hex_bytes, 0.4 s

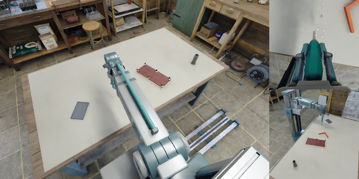R -133 713 587, 0 100 -2, 68 2 73, 28. Base. Camera 902, 0 79 61, 100 0 0

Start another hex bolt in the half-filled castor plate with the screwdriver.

624BEF72580482B800FFF800800800
